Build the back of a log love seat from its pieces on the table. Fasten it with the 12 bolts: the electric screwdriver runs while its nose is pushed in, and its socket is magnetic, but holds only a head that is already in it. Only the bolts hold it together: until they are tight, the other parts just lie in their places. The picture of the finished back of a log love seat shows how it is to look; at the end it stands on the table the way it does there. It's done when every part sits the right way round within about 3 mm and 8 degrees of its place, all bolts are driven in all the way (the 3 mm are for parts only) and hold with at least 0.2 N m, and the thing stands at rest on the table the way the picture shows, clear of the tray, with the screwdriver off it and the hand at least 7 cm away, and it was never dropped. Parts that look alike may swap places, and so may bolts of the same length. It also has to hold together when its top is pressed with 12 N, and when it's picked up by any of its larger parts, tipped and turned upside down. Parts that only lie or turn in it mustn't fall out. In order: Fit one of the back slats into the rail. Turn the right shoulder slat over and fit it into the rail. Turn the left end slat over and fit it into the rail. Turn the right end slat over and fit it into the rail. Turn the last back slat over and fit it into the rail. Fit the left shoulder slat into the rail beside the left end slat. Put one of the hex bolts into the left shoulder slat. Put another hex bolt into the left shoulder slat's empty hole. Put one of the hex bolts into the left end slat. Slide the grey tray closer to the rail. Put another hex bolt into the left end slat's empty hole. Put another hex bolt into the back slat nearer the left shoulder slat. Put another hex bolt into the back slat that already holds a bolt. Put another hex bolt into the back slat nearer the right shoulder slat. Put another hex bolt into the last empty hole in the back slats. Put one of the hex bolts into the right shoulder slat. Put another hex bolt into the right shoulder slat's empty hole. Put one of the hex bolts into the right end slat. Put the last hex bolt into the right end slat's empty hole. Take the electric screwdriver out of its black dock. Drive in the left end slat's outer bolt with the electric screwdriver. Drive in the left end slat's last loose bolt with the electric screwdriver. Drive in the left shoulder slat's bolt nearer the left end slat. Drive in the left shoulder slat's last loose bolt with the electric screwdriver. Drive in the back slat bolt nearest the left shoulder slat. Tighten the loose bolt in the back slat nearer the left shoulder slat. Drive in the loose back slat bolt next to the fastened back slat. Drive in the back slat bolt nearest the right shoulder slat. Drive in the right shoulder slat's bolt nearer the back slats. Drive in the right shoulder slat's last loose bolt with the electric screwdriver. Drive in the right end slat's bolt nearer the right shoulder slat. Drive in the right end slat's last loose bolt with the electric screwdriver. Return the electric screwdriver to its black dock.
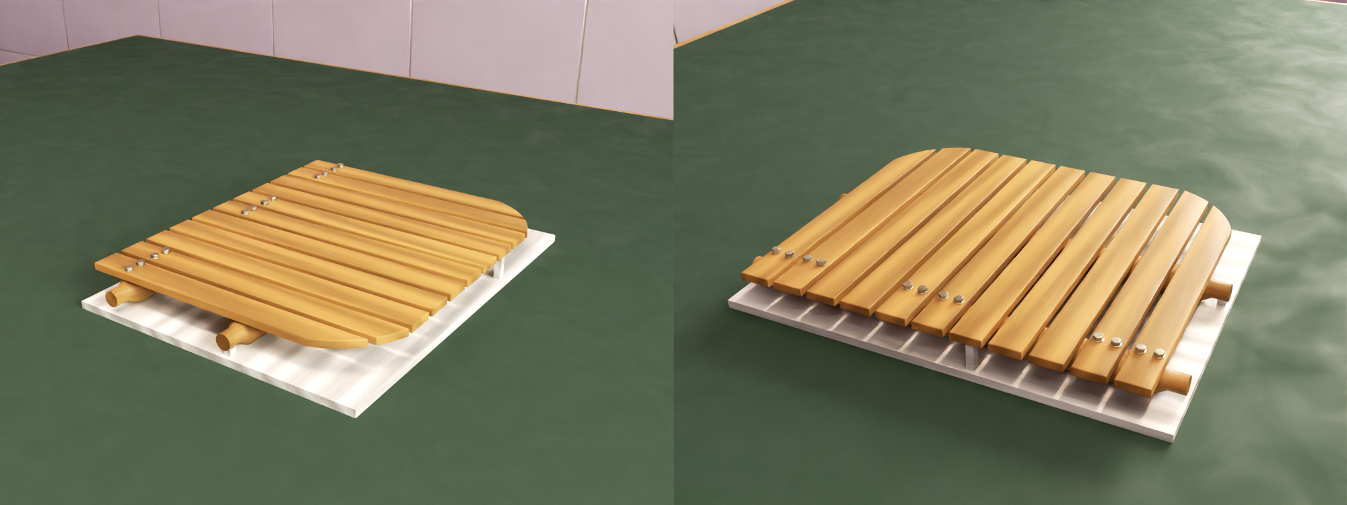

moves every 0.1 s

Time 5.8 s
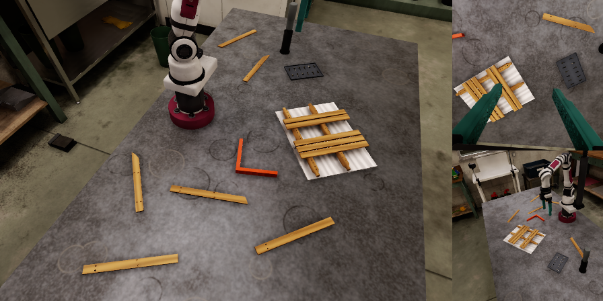C551 R558604462500600500538500593080

hold
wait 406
R501501498
R504502494500499500500
R508504488500498500496
R513506480500497500500
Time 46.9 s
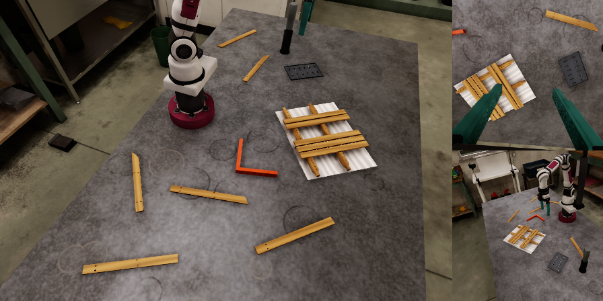C551 R561605458499600501536500593080

R517508473500495500491
R521511466500494500500
R523514460499493500495
R522515456499493499500
R520515453499493499496
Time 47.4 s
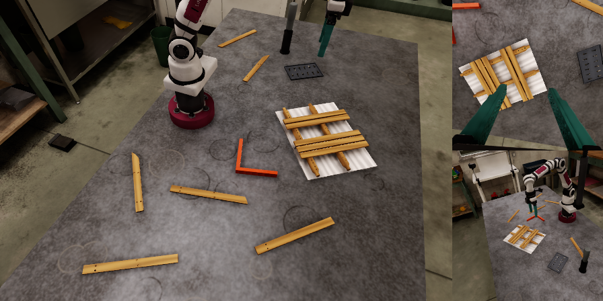C551 R572612438499600501524499597062

R517515450499493499500
R514516449499493499496
R510517449499493499500
R506517449499493499496
R503518450499494500500
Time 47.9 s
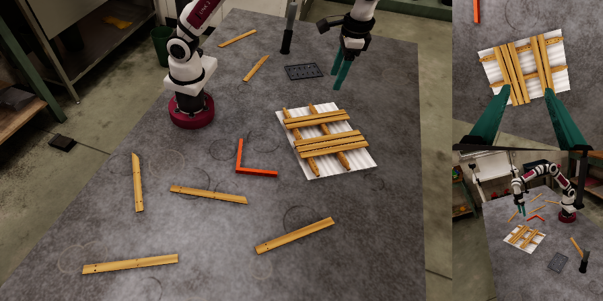C551 R577621410499600501511499599054

R501518451499494500495
R498518451499493499500
R495517451499493499496
R493517451499494500500
R491517451498494500497
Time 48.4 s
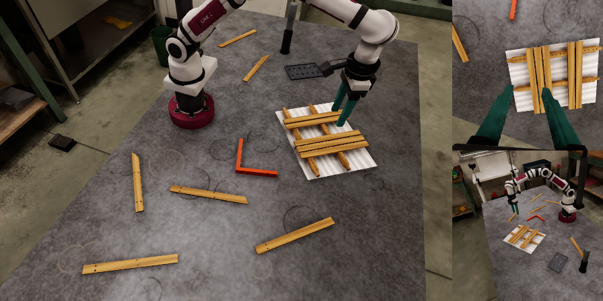C551 R575630386499600502500498600045

R490517451498494499500
R487518451499494499500
R483520453499494500500
R480520454499494500500
R478519455499494500500
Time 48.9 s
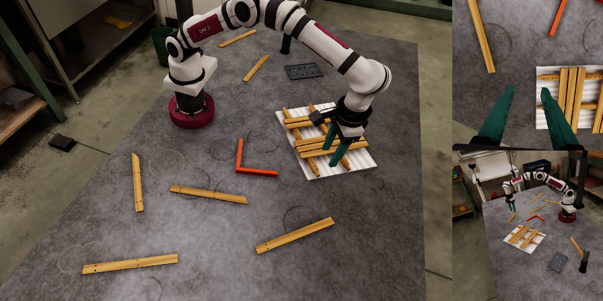C551 R566641358500600501488499599042

R476519457499494500503
R474520458499495500500
R472520460499495500500
R469520461499494500497
R467521462499494500500
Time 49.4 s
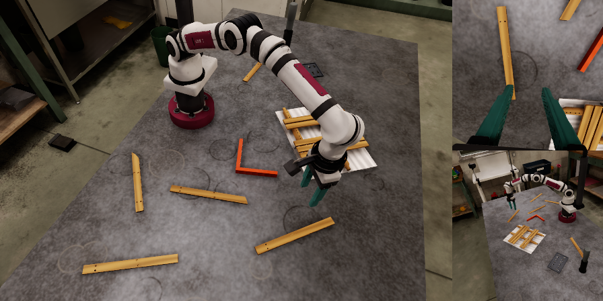C551 R550652336500600501477499597045

R466521464499495500500
R465521466499495500500
R464520468499494500500
R465519471499495500500
R469515476499496500500
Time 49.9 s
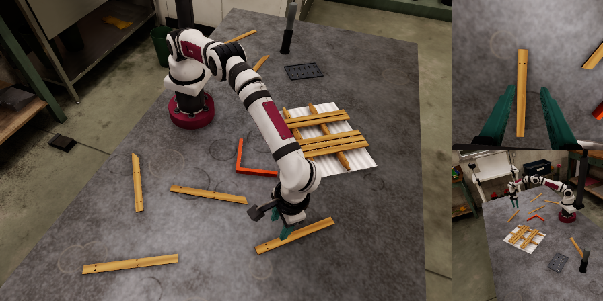C551 R531663320500600501468499595040

R475511482499497500500
R482508488499498500500
R489505493499498500500
hold
R499501499
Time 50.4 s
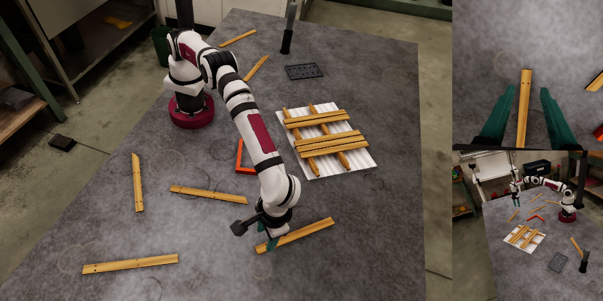C551 R524666315501600500464500593040

hold
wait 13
R500501500
R500504500
R500509500
R501515499
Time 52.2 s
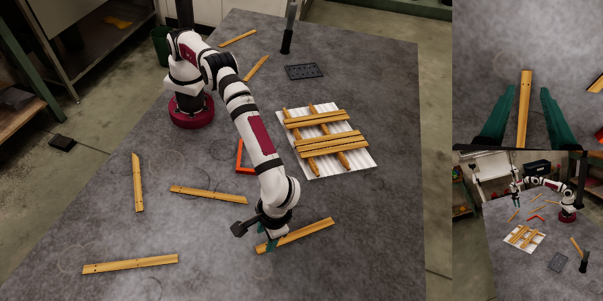C551 R524668315501600500464500593040

R501519498500500500496
R500522498
R500522499499500500497
R501518499499500500497
R501513500
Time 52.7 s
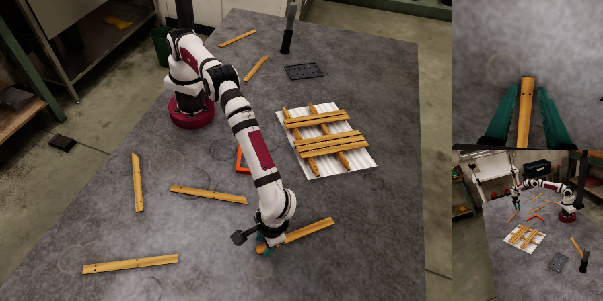C551 R525679314500600500464500593033

R500508500
R500504499
hold
hold
R500500500500500500497
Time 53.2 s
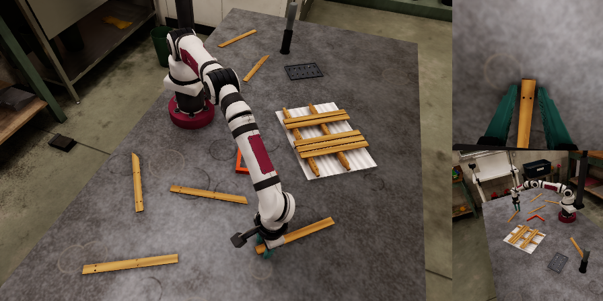C551 R525681314500600499465501593033

hold
hold
R500500500500500500497
hold
R500500500500500500497
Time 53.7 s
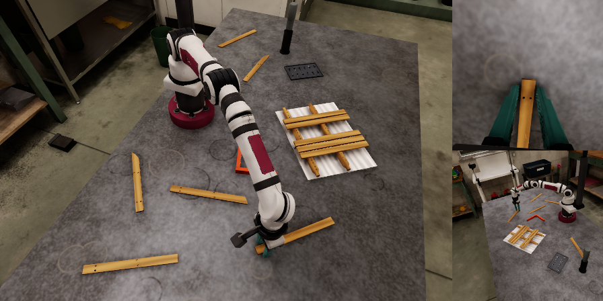C551 R525681314500600500465501593024

hold
R500500500500500500497
hold
R500500500500500500497
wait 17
R500499500
R501496500
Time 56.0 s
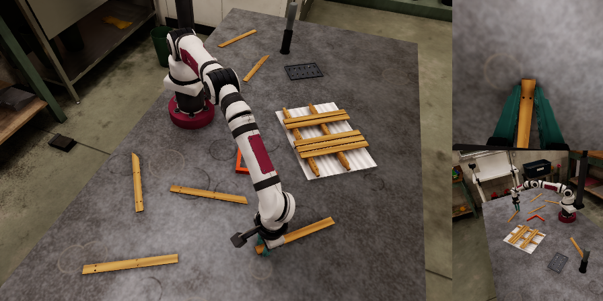C551 R525681314500600500465500593021

R501491501
R502487502
R507484506
R513483511501501500500
R520484517501501501500
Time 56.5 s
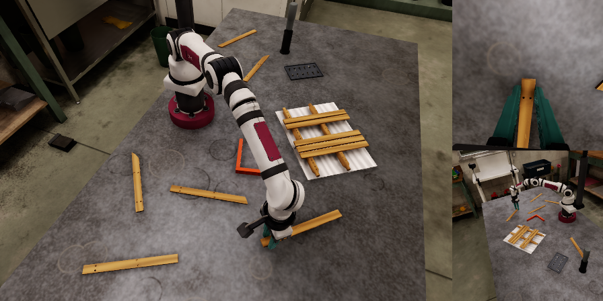C551 R528674317500600500465500594021

R526487523500501501500
R530490530500502501500
R532490535
R531491539501502500500
R529491541
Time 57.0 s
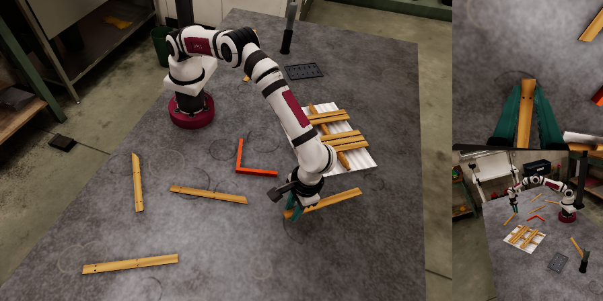C551 R545668336499600499468500595021

R528491542501502500500
R527492542
R525492544501502501500
R521493546501502501500
R517493547501502500500
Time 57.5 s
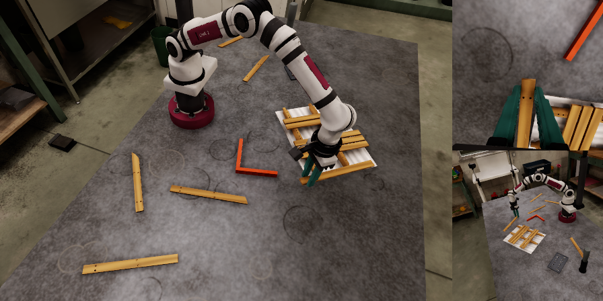C551 R559663360497600499472500596021

R514493549501502500500
R511493551501502500500
R507495550501502500500
R504496550501502501500
R502496551501502501500
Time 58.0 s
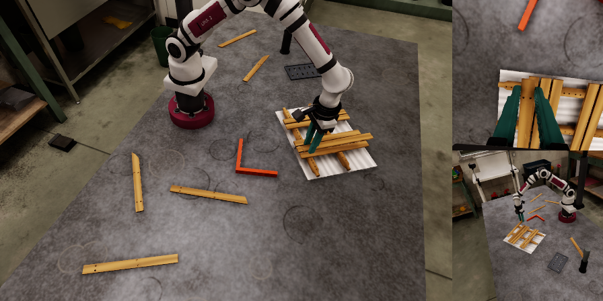C551 R563660387497600498475501597021

R499496550501502500500
R496496548501502500500
R494499543501502501500
R494503536501502501500
R495508527
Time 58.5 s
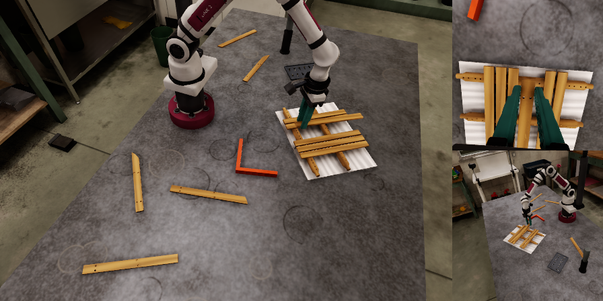C551 R561660410497600498479501598021

R496513518501501500500
R497515510
R498515504
R500513501
R500509500
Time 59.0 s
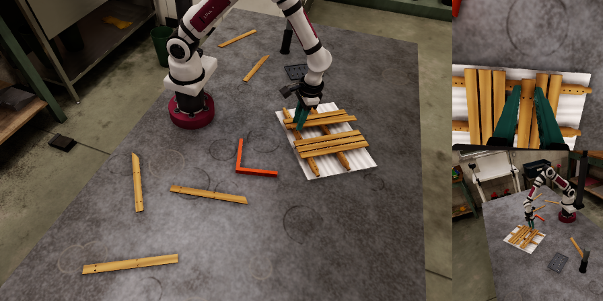C551 R560668413496600499480500598021

R500505499
hold
R500500500
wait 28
R500502500
R499504500
